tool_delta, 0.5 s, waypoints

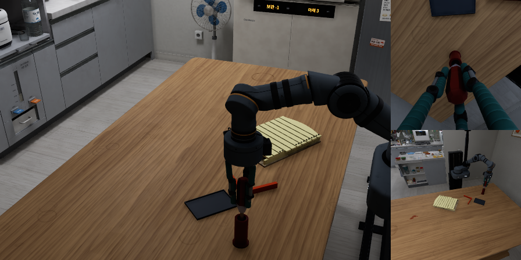R 114 782 1001, 2 100 2, 43 -2 90, 32. Base. Camera 945, -1 49 87, 100 2 0

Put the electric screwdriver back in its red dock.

R501500521500500500487 B500500500
